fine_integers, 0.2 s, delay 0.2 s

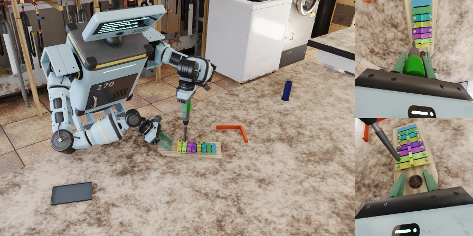R 528 40 27, 51 59 -63, 76 -65 0, 48. L 542 115 178, 0 0 -100, 51 -86 0, 38. Base. Camera 1486 -697 915, -66 54 -53, 62 79 3
52765,3976,2700,-23242,-10616,-11048,4758,54213,11498,17794,30301,8293,8,3770,0,0,0

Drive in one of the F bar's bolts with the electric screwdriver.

52778,3976,2211,-23355,-10645,-10924,4757,55443,12637,19402,30281,8261,-37,2759,0,15,0
